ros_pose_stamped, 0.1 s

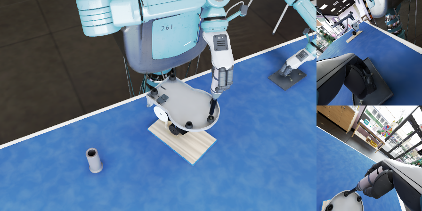R 516 -76 367, 2 1 -100, 94 -34 2, 27, tips 8 28 124, 25 69 125, 7 71 126. L 336 451 3, -17 -3 -98, -15 99 0, 3, tips 17 -33 106, 18 -61 108, 6 -43 74. Base. Camera 963 -477 980, -56 28 -78, 44 90 0
right_pose: {position: {x: 0.5157, y: -0.0756, z: 0.3670}, orientation: {x: 0.819, y: 0.573, z: 0.012, w: 0.003}}
right_gripper: {position: 0.0270}
right_thumb: {thumb_x: 0.0083, thumb_y: 0.0279, thumb_z: 0.1237}
right_index: {index_x: 0.0249, index_y: 0.0689, index_z: 0.1254}
right_middle: {middle_x: 0.0066, middle_y: 0.0709, middle_z: 0.1255}
left_pose: {position: {x: 0.3364, y: 0.4512, z: 0.0025}, orientation: {x: 0.074, y: -0.993, z: 0.008, w: 0.088}}
left_gripper: {position: 0.0034}
left_thumb: {thumb_x: 0.0174, thumb_y: -0.0335, thumb_z: 0.1060}
left_index: {index_x: 0.0182, index_y: -0.0606, index_z: 0.1077}
left_middle: {middle_x: 0.0062, middle_y: -0.0431, middle_z: 0.0741}
base: {forward: 0.0000, left: 0.0000, turn_left: 0.000}

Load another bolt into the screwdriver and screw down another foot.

right_pose: {position: {x: 0.5152, y: -0.0754, z: 0.3683}, orientation: {x: 0.819, y: 0.573, z: 0.012, w: 0.003}}
right_gripper: {position: 0.0120}
right_thumb: {thumb_x: 0.0115, thumb_y: 0.0446, thumb_z: 0.1189}
right_index: {index_x: 0.0232, index_y: 0.0603, index_z: 0.1234}
right_middle: {middle_x: 0.0065, middle_y: 0.0622, middle_z: 0.1225}
left_pose: {position: {x: 0.3364, y: 0.4512, z: -0.0015}, orientation: {x: 0.074, y: -0.993, z: 0.007, w: 0.088}}
left_gripper: {position: 0.0033}
left_thumb: {thumb_x: 0.0174, thumb_y: -0.0334, thumb_z: 0.1060}
left_index: {index_x: 0.0177, index_y: -0.0604, index_z: 0.1076}
left_middle: {middle_x: 0.0061, middle_y: -0.0432, middle_z: 0.0744}
